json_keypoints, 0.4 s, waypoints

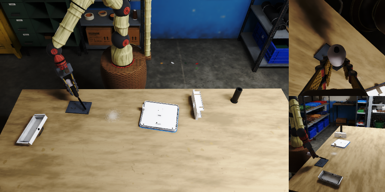R 407 -280 855, 26 23 -94, -65 76 1, 29. Base. Camera 1373 171 1893, -66 0 -75, 0 100 0
{"arm": {"points": [375.8, -307.9, 967.1, 422.7, -298.8, 854.4, 391.0, -261.8, 854.7]}, "base": [0.0, 0.0, 0.000]}

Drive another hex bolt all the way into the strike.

{"arm": {"points": [375.4, -305.5, 968.8, 412.8, -286.4, 856.0, 399.7, -271.2, 856.0]}}
